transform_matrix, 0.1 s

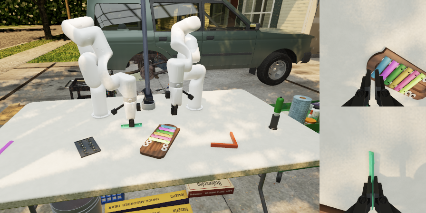R 282 -133 800, -5 0 -100, -100 0 5, 2. L 308 114 870, 0 -4 -100, 100 0 0, 8. Camera 1308 -144 1360, -90 16 -41, 17 99 0
right matrix: 0.003 -0.999 -0.050 0.282 -1.000 -0.003 -0.001 -0.133 0.000 0.050 -0.999 0.800; gripper: 0.002
left matrix: 0.000 1.000 -0.001 0.308 0.999 0.000 -0.043 0.114 -0.043 -0.001 -0.999 0.870; gripper: 0.008

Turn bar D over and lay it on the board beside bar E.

right matrix: 0.003 -0.983 -0.182 0.289 -1.000 -0.003 -0.003 -0.133 0.003 0.182 -0.983 0.802; gripper: 0.000
left matrix: 0.000 1.000 -0.001 0.308 0.999 0.000 -0.043 0.114 -0.043 -0.001 -0.999 0.871; gripper: 0.009
